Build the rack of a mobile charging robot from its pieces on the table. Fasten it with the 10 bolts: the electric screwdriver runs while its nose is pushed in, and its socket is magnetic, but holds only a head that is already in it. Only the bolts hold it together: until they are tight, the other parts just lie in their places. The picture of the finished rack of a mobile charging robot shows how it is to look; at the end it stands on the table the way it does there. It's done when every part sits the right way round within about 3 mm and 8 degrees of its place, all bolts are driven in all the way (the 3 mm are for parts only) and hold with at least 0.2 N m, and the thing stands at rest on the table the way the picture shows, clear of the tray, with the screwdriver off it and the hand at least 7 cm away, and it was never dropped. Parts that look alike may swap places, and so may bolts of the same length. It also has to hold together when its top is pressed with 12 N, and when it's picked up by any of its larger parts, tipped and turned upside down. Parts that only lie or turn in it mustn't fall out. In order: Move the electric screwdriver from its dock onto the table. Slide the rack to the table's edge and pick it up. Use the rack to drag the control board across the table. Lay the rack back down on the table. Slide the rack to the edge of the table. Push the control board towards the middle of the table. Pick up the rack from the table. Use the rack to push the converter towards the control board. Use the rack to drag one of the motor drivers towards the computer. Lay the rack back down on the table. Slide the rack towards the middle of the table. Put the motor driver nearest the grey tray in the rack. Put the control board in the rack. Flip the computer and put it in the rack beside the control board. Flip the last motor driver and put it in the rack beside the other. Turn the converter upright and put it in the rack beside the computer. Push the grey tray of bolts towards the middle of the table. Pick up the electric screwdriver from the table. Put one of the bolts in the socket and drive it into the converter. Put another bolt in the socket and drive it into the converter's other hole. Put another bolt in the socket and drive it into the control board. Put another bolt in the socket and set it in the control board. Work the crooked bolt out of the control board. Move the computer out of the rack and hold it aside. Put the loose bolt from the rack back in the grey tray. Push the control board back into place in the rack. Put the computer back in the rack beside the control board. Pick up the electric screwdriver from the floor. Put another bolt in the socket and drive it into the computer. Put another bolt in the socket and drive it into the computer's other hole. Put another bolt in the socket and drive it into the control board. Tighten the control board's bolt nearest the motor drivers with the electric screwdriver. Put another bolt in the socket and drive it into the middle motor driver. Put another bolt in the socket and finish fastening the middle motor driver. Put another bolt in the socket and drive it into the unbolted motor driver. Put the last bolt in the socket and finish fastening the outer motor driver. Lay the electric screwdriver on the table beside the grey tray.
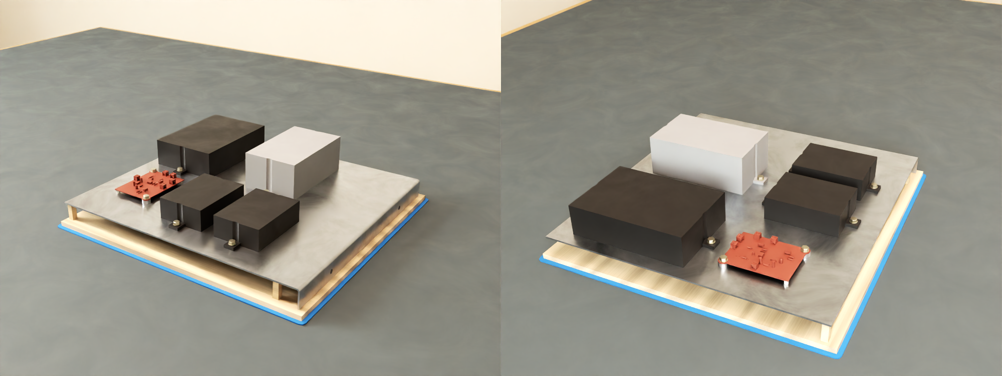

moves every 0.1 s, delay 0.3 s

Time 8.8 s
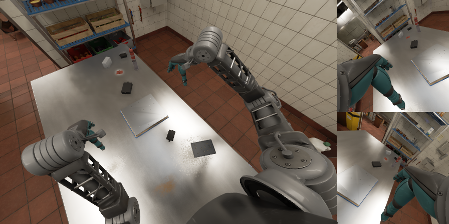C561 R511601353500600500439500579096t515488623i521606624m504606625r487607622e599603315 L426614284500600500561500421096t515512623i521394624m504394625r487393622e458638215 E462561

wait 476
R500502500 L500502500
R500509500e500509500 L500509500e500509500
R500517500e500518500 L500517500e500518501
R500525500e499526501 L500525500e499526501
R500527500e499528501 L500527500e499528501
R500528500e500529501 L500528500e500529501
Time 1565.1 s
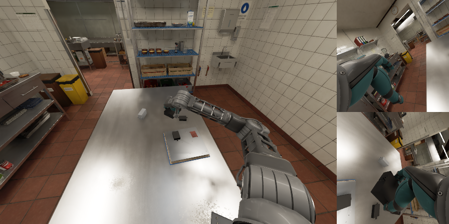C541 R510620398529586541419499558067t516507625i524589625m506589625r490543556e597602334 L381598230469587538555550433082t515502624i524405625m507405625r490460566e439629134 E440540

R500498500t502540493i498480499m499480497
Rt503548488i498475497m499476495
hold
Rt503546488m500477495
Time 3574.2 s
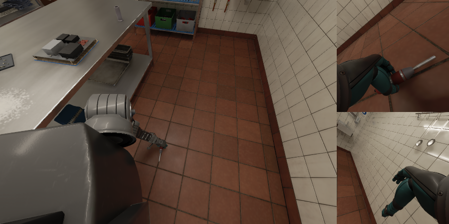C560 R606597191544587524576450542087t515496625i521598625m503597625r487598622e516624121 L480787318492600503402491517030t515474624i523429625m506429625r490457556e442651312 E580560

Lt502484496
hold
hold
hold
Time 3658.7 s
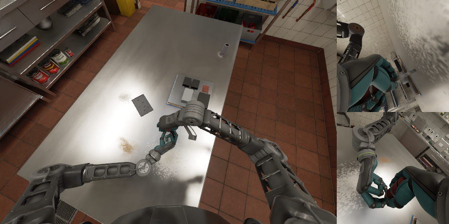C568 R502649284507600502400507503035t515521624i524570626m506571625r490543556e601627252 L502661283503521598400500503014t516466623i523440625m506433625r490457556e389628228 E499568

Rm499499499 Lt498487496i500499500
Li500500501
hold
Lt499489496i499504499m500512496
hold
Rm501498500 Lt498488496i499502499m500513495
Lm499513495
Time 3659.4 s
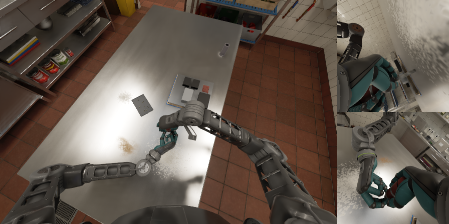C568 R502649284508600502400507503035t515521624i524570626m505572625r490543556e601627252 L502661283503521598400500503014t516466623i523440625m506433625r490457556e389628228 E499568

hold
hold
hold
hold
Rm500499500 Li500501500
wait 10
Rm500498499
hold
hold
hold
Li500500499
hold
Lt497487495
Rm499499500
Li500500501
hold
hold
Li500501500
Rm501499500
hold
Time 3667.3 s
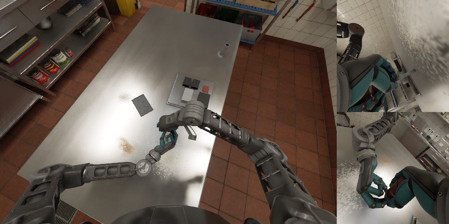C568 R502649284508600502400507503035t515521624i524570626m506572625r490543556e601627252 L502661283503521598400500503014t516465623i523440625m506433626r490457556e389628228 E499568

hold
R500500501502500500500m499498500
hold
hold
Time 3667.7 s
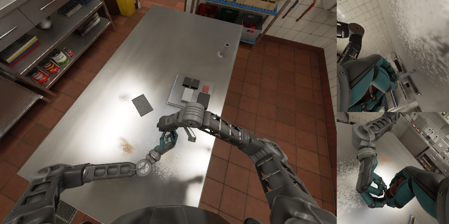C568 R502649284509599507400508504034t515522624i524570626m506571625r490543556e601627252 L502661283503521598400500503014t516465623i523440625m506433626r490457556e389628228 E499568

hold
Rm500500499
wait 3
Rm501500500
R500501500
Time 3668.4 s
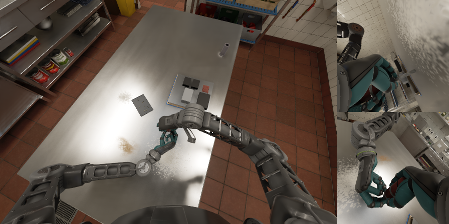C568 R502649284509599509400508504034t515522624i524570626m506570625r490543556e601627252 L502661283503521598400500503014t516465623i523440625m506433626r490457556e389628228 E499568

R500502500i499499499
R500502500m500500501
R500502500
R500503501
R500500500 L500500500
hold
Ri501499501
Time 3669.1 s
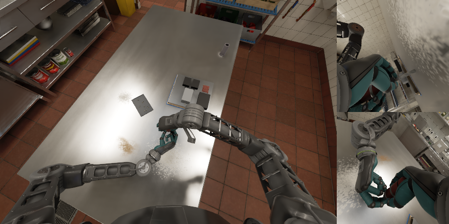C568 R502649284509599509400508504034t515522624i523569625m506571625r490543556e601627252 L502661283503521598400500503014t516465623i523440625m506433626r490457556e389628228 E499568

hold
hold
Ri500500499
Ri499500499
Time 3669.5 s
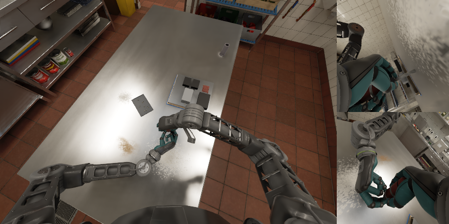C568 R502649284509599509400508504033t515522624i524569625m506571626r490543556e601627252 L502661283503521598400500503014t516465623i523440625m506433626r490457556e389628228 E499568

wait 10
Ri501499501
hold
Ri500499500
hold
Ri499500499
hold
hold
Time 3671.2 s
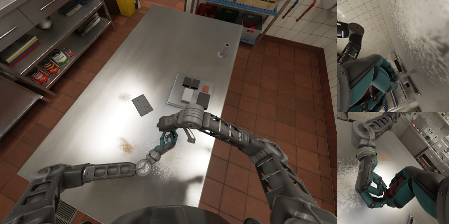C568 R502649284509599509400508504033t515522624i524569625m506571626r490543556e601627252 L502661283503521598400500503014t516465623i523440625m506433626r490457556e389629227 E499568

hold
hold
hold
hold
hold
hold
hold
hold
Ri501499500
hold
hold
hold
Ri499500500
hold
hold
hold
hold
hold
hold
hold
hold
hold
Ri500499500
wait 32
Lt497487496
Ri501499500
hold
hold
Rt500501500i500498500m500499499
Ri499498500
R500502501
R500503501
hold
hold
Lt498487495
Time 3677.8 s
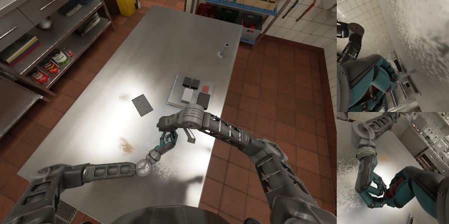C568 R502649284509599509400508504032t515522624i524568625m506570625r490543556e601627252 L502661283503521598400500503014t515465623i523440625m506433626r490457556e389628227 E499568

Rt500501500
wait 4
Rm500499501r500498505
Ri500499500m500496501r500497511
hold
Rt500503500m500499500
Rt501515497i499493498m500494497r500500499
Rt502526492i498487496m500489495r500500497
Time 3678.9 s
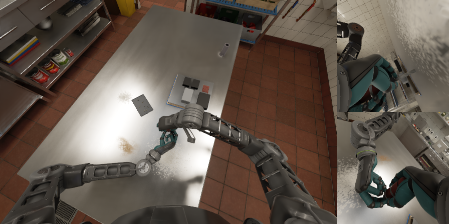C568 R502649284508599509400508504032t515522624i524568625m506569626r490541561e601627252 L502661283503521598400500503013t516465623i523440625m506433626r490457556e389629227 E499568

Rt503532489i498485495m499486494
Rr500500497
Ri498484495m500486494r500500497
hold
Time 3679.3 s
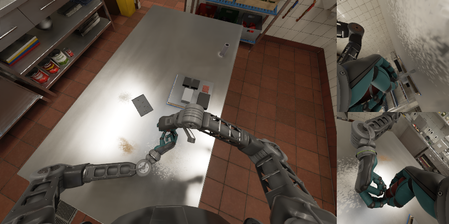C568 R502649284509599509400508504028t515524624i524567625m506568625r490540564e601627252 L502661283503521598400500503013t516465623i523440625m506433626r490457556e389629227 E499568

Rr500500497
hold
Rr500501497
hold
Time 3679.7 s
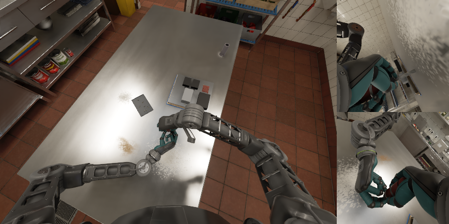C568 R502649284509599509400508504027t515525624i524566625m506567625r490540561e601627252 L502661283503521598400500503013t516465623i523440625m506433626r490457556e389629228 E499568

Rr500501498
Rr500501499
Rr500501499 Lt499491497m500509497
Rr500501499 Lt500497499m500503499
Rr500501499 Lt500501500i500499500m500499500
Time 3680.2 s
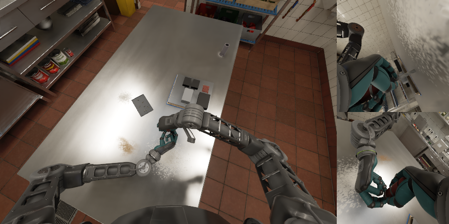C568 R502649284509599509400508505027t515525624i524566625m507567625r490542557e601627252 L502661283503521598400500503013t516465623i523440625m506433626r490457556e389629227 E499568

Lt500503500i500496500m500497500
Lt499506500i500493500m500495500r500500501
Lt499513500i500489500m500491499r500502505
Lt499511501m500496500r500501505
Lr500501505
Lt500508501i500493501m500497500r500501505
Lt500508500i500492500m500495499r500501505
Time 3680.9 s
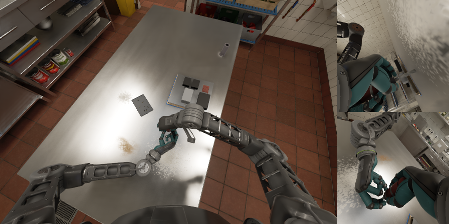C568 R502649284509599509400508504027t515525624i524566625m507567625r490543556e601627252 L502661283503521598400500503027t515472623i523433625m506427626r490458557e389628227 E499568

hold
hold
Lm500499500
hold
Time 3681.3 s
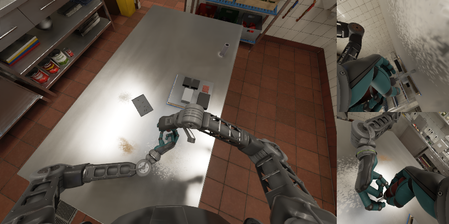C568 R502649284509599509400508504027t515525624i524566625m507567625r490543556e601627252 L502661283503521598400500503046t515484624i523423626m506422625r490460564e389628227 E499568

L500499498
Rm499486495 L500497491
L500494484
L499492477
L499490474
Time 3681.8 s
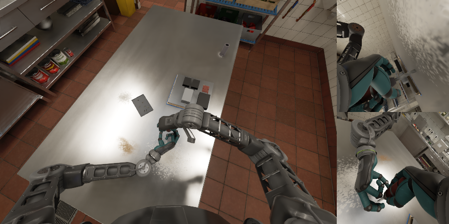C568 R502649284509599509400508504027t515525624i524566625m507567625r490543556e601627252 L502661283503521598400500503052t515487624i523420625m506420625r490460566e389628227 E499568

L499490472
Ri498485496 L499490474
L499492478
L500494484
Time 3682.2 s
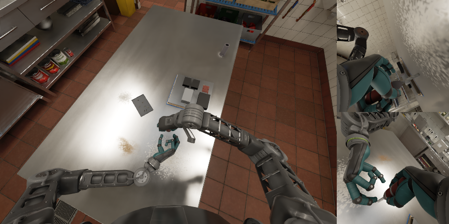C568 R502649284509599509400508504027t515525624i524566625m506567625r490543556e601627252 L501657273503521598400500503052t515487624i523420625m506420625r490460566e387629224 E499568

L500497491e500500500
L500499497
hold
hold
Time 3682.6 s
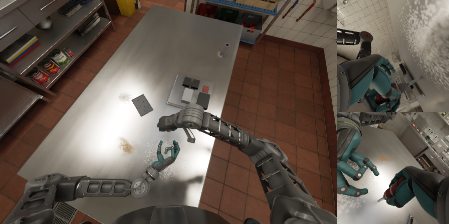C568 R502649284509599509400508504027t515525624i524566625m506567625r490543556e601627252 L501655265503521598400500503052t515487624i523420625m506420625r490460566e386629219 E499568

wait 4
R501496500
R501489501
R502482503498500501500t504531489i497485495
R502476506495500502500
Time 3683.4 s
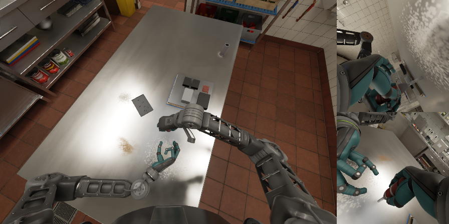C568 R502649284509599509400508504027t515525624i524566625m506567625r490543556e601627252 L501654265503521598400500503052t515487624i523420625m506420625r490460566e386629220 E499568

R503477509493500503500
R503479509493500503500
R502486506
hold
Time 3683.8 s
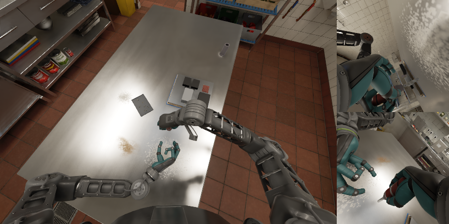C568 R503643285508600505400507504027t515525624i523566625m506567625r490543556e601625254 L501654265503521598400500503052t515487624i523420625m506420625r490460566e386629220 E499568

R500498501499500500500
Rt503531489
hold
hold
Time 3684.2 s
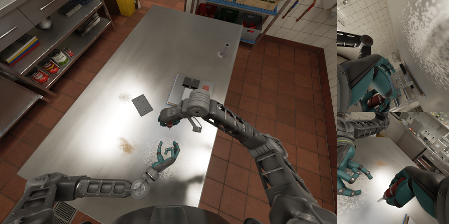C568 R503638288505600499400505504027t515525624i523566625m506567625r490543556e600623256 L501654265503521598400500503052t515487624i523420625m506420625r490460566e386629220 E499568

hold
hold
hold
hold
hold
